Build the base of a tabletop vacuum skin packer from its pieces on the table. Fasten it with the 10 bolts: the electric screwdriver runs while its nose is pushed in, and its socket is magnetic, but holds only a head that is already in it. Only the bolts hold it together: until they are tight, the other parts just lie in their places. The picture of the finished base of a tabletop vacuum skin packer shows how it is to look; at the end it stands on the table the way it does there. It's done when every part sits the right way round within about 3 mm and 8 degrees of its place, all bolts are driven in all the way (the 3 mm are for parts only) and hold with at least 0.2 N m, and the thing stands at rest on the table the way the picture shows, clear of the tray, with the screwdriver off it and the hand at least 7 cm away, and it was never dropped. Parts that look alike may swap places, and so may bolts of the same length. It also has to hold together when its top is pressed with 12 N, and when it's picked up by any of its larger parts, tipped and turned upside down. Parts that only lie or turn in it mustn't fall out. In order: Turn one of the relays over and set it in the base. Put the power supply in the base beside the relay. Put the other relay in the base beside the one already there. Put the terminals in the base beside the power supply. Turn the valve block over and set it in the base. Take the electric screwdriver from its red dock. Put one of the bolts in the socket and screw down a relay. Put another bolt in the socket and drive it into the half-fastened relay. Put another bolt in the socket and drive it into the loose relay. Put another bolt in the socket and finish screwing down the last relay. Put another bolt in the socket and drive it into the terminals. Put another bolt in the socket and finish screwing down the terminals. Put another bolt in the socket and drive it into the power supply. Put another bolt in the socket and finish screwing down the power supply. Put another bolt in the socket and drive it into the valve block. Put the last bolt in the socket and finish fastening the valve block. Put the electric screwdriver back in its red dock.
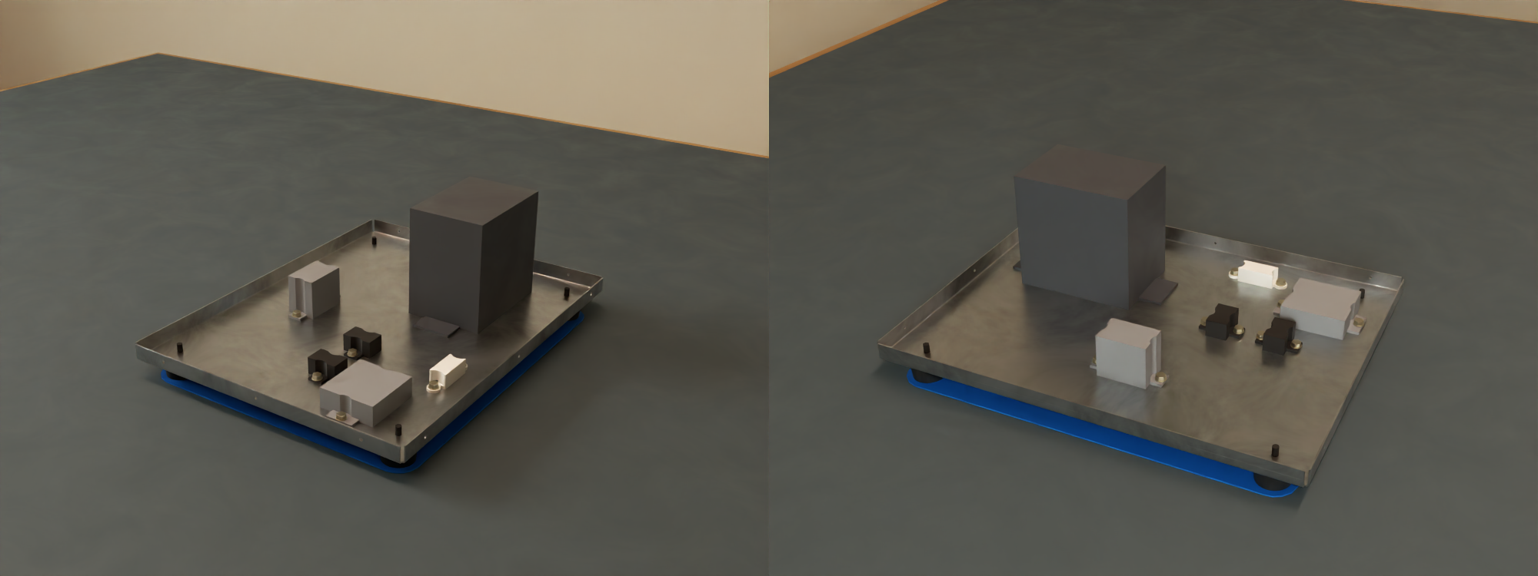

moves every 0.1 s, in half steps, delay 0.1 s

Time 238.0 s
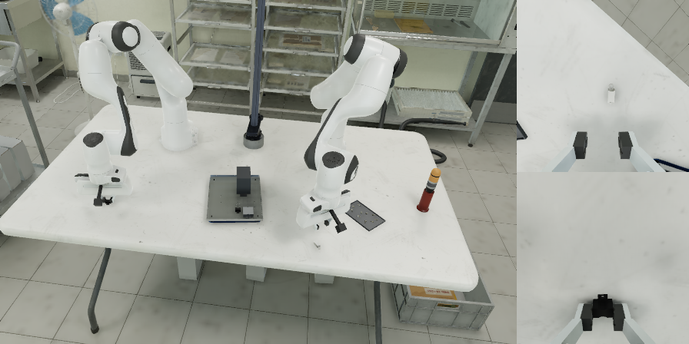C537 R363767550499600500400499495020e370628622 L566749505501600501412501452034e606624587

hold
R500500500
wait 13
R500496500
R502488500
R510478500
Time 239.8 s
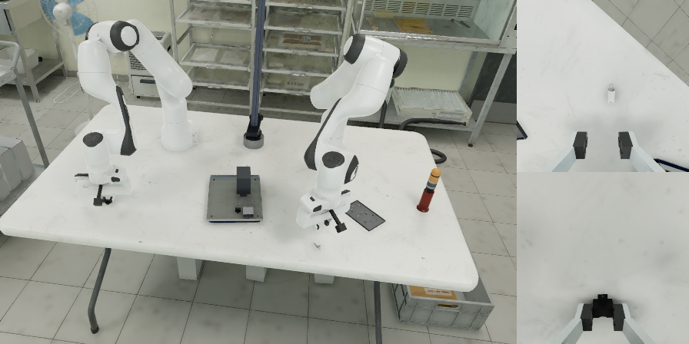C537 R363766550499600500400499495020e370628622 L566749505501600501412501452034e606624587

R527474498
R554476497
R579480496
R598486499
R608490501
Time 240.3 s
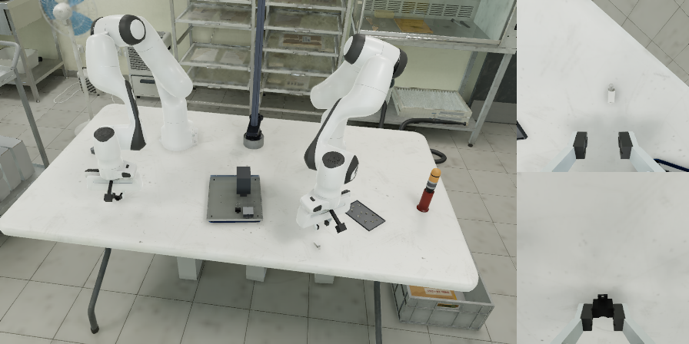C537 R379760550499600500400499496020e379622623 L566749505501600501412501452034e606624587

R608494501
R607496498
R606496500
R608494503
R608492501
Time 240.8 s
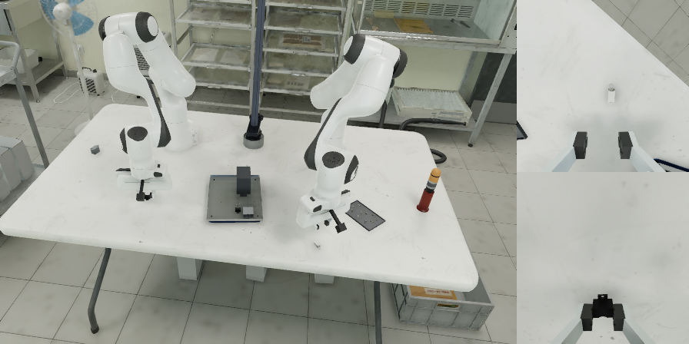C537 R409758550499600500400499496020e390619619 L566749505501600501412501452034e606624587

R607490498
R607488498
R609486499
R609490499
R609494499
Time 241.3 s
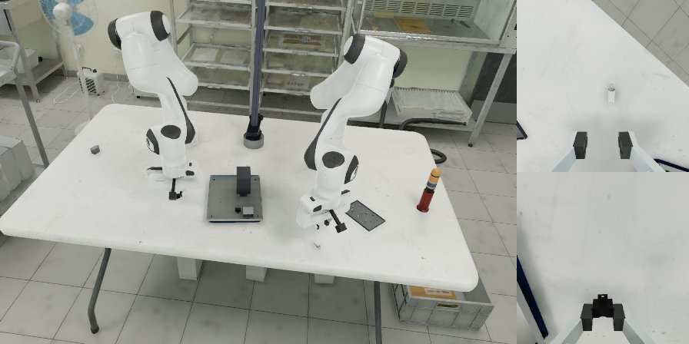C537 R438755550499600500400499496020e400619615 L566749505501600501412501452034e606624587

R607494498
R605492496
R605492496
R607492498
R609492499
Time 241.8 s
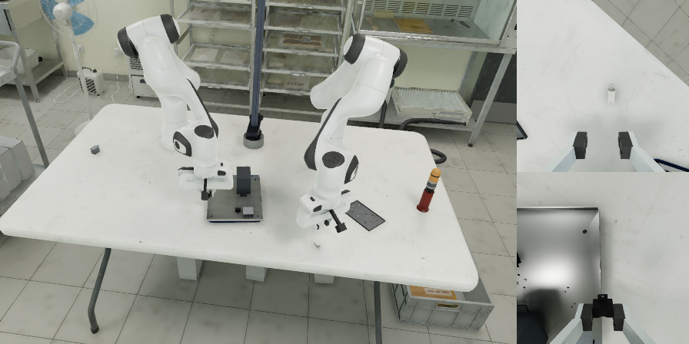C537 R467753549499600501400499496020e410622609 L566749505501600501412501452034e606624587

R604492500
R592494501
R576496500
R549498498
R527500500
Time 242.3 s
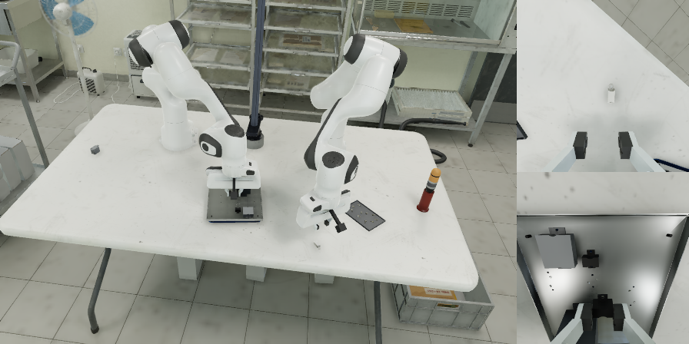C537 R489752549499600500400499495020e419627604 L566749505501600501412501452034e606624587

R510500500
hold
hold
hold
hold
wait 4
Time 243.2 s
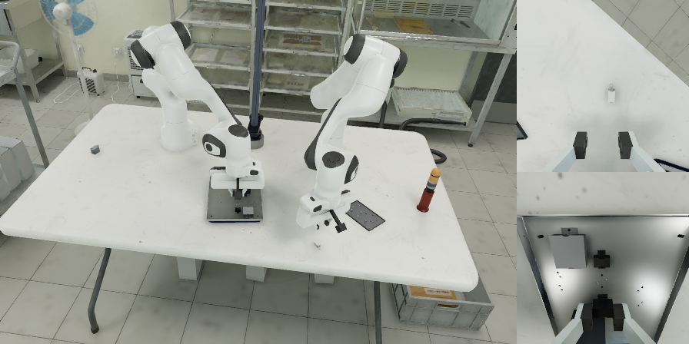C537 R490752549499600500400499495020e419627604 L566749505501600501412501452034e606624587

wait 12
R500508500
R502524498
R502536500
R502536500500500500500
R500528500
R500520500
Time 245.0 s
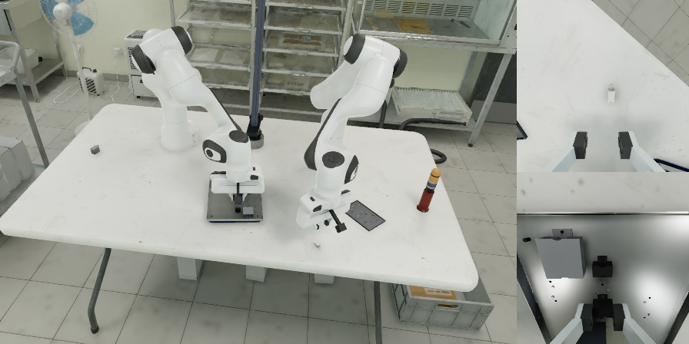C537 R491759549499600501400499495020e421632600 L566749505501600501412501452034e606624587

R500512500
hold
hold
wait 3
R500502500
R500504500
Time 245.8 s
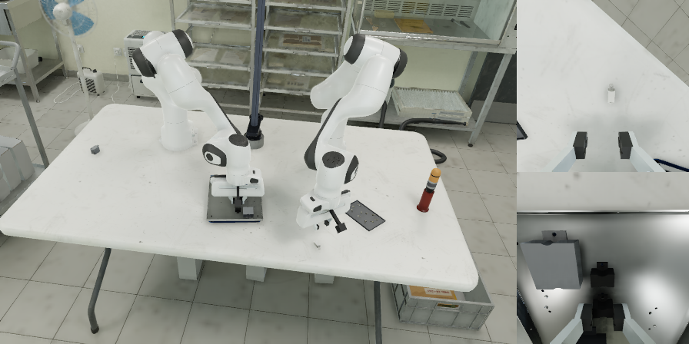C537 R490761549499600500400499495020e421633599 L566749505501600501412501452034e606624587

R500506500
R500506500
R500508500
R500508500
R500508502
hold
R500506502
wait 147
L493508505
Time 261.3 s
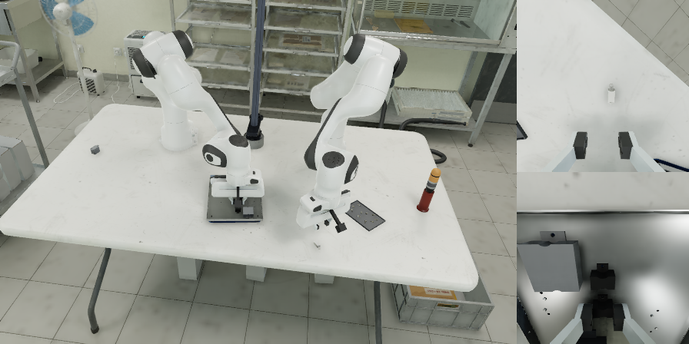C537 R491762549499600500400499495020e421633599 L566749505501600501412501452034e606624587

R498504502 L479526514
R498502502502500500515 L467542522
R498502502502500500505 L464550525
L468542524
L481522514
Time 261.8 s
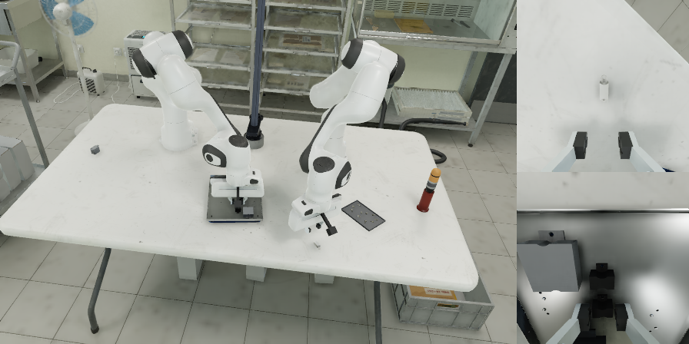C537 R490763549499600501400499495035e421633599 L558759511501600501412501452034e603628582

R502498500 L495504503
R502494500
R500488500
R498476500
R494466501500504500500
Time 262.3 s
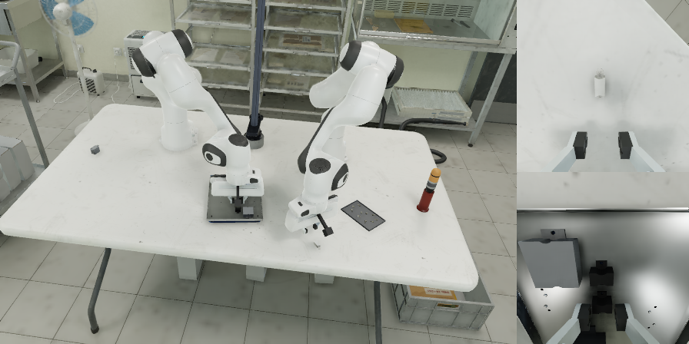C537 R490760549499600501400499495025e420632600 L558759511501600501412501452034e602628582

R481458504500510500500
R457464509500520500500
R432476514500532500500
R412490520500544500500
R401498524500550500500
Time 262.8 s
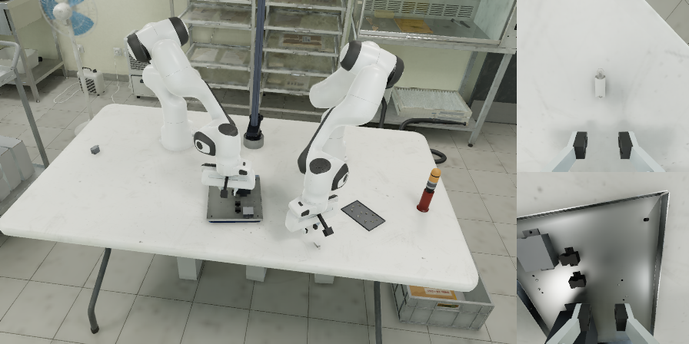C537 R476752552500600500402500519025e415622610 L558759511501600501412501452034e602628582

R395504524502550502512
R390506519501550504500
R392504510501548506530
R393502495502548511500
R394502481503546515538
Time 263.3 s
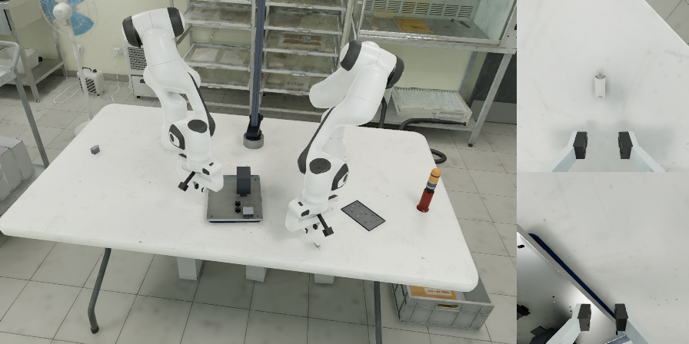C537 R448753555496600501421496562025e411615619 L558759511501600501412501452034e602628582

R393504475504544517500
R390504477504540519500
R389502484504536521500
R387500492502534521500
R388502497502532521500
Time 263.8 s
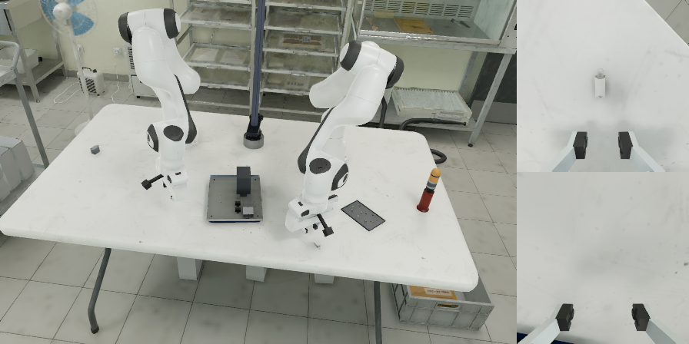C537 R418754551481598509452483586063e407615619 L558759511501600501412501452034e602628582

R392502499500528520500
R392502506500526520500
R389500513500526520500
R387502521498524518500
R390502526496522518500
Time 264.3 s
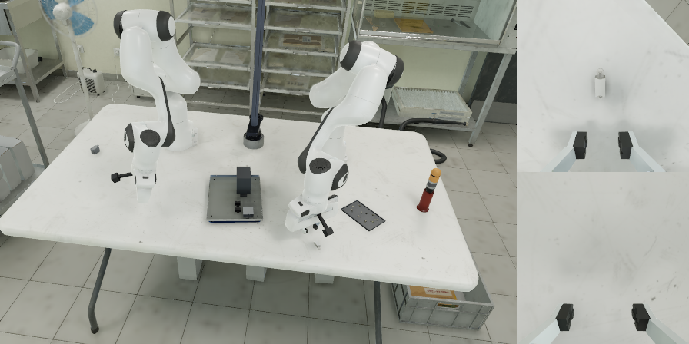C537 R388754554468593515479477595063e402616619 L558759511501600501412501452034e602628582

R393500532496522518500
R397500539496522520500
R400500546496522520500
R403500551494520519500
R403502553494520519500
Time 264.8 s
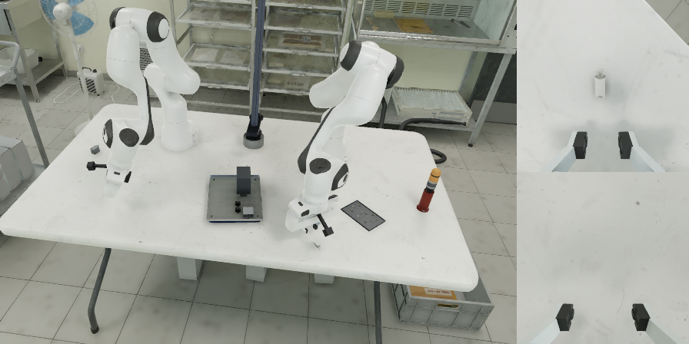C537 R360754565456588519503481598063e397615622 L558759511501600501412501452034e602628582

R406504556496520518500
R411502561496520518500
R420498569496520520500
R436498580498516520500
R452500590499514522500
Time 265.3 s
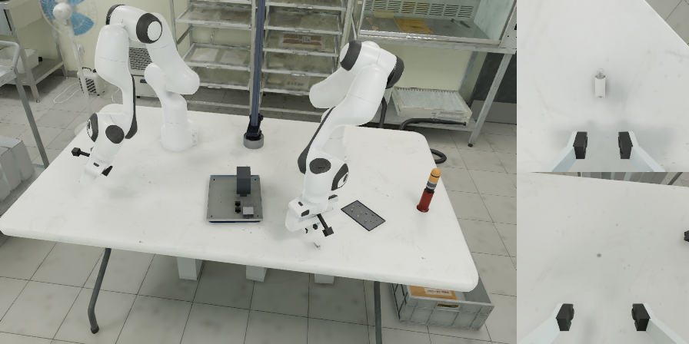C537 R338755583446580524523487596063e392615624 L558759511501600501412501452034e602628582

R467502599499512522500
R475504607499510522500
R477502610499510522500
R478502612499510522500
R479502610502510521500
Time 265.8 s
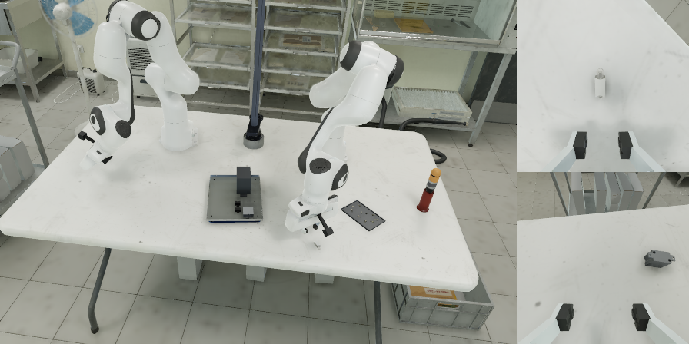C537 R331755608434570528534494594063e391613629 L558759511501600501412501452034e602628582

R480502604502508521500
R482502594502508519500
R486500577503508515500
R491500549504506511500
R497500526
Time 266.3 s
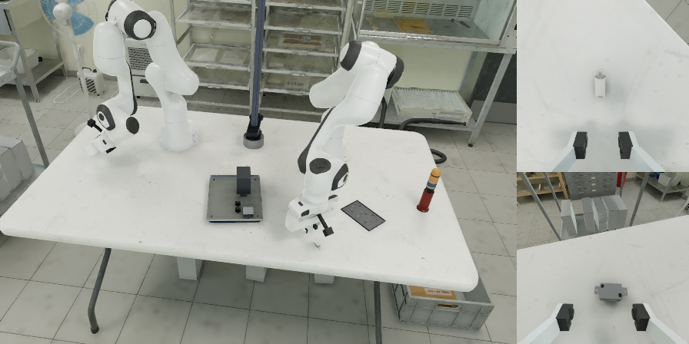C537 R326756634425557534541500591063e387614631 L558759511501600501412501452034e602628582

R498500510
hold
hold
hold
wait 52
L503502495500500500493
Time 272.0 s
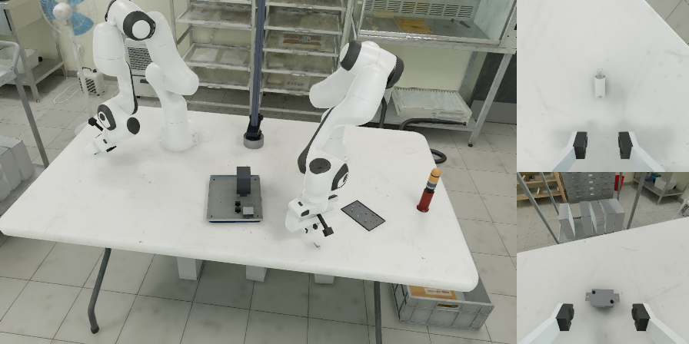C537 R326756635425556535542500591063e386614631 L558759511501600501412501452034e602628582

L509504488
L515510477500500500492
L524516464
L525520460
L519522469500502500500
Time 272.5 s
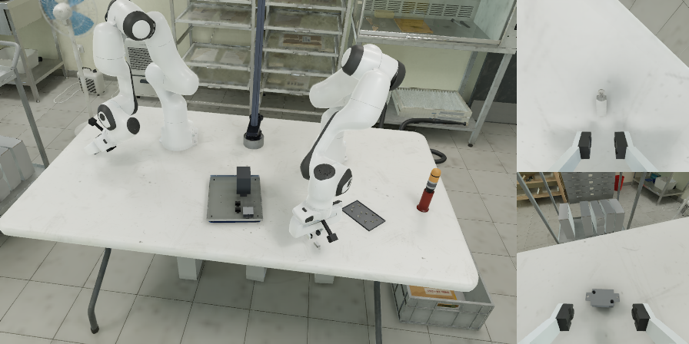C537 R326756635425556535542500591063e387614631 L562762504501600501412501452025e605633578

L510522482
L506520493
L502514498
L500508500
L500506500500500500475
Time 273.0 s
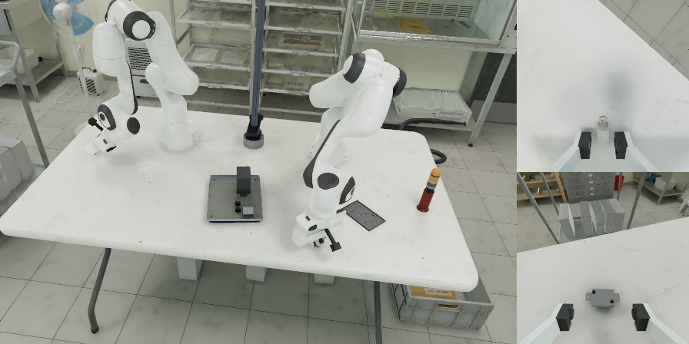C537 R326756635425556535542500591063e387614631 L564767501501600501412501453025e605636575

hold
hold
hold
hold
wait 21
L500496500
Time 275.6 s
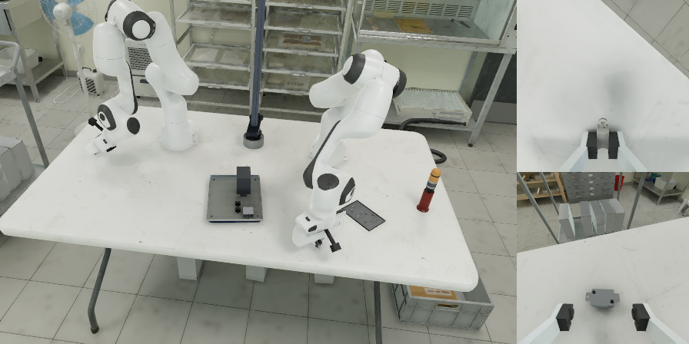C537 R326756635425556535542500591063e387614631 L564767501501600501412501453011e605637575

L498490502
L491482506
L483476515500504500500
L466472527500508500500
L450474541500510500500
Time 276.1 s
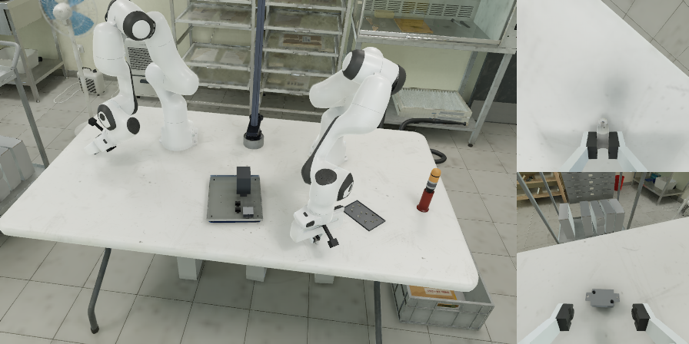C537 R326756635425556535542500591063e386614631 L560762505500600501410501456011e604633578

L435482554500514500500
L426486560500516500500
L423488565500518500500
L422488569502518500500
L424490570502516500500
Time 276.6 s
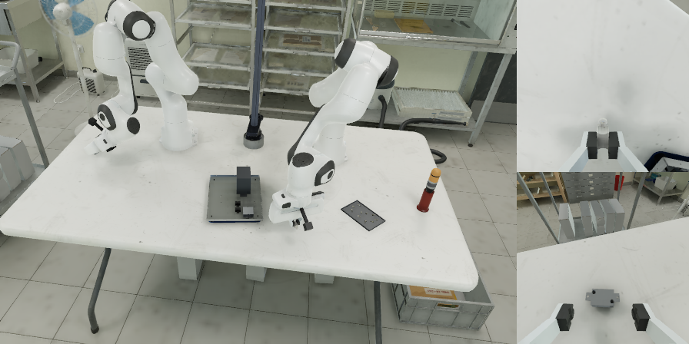C537 R326756635425556535542500591063e387614631 L540758521501600500405501469011e596626583

L424488568502518500500
L424486568500518498500
L424486568500518500500
L422486567502518500500
L425486562502516500500
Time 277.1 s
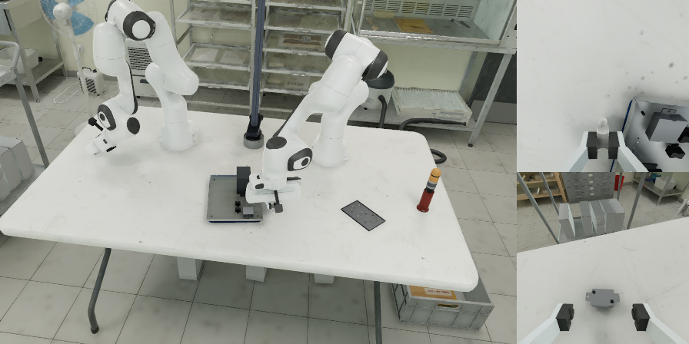C537 R326756635425556535542500591063e387614631 L520754539501600500401501485011e587623587

L431488555500514500500
L445490546500512500500
L465494531502508500500
L480496516502504500500
hold
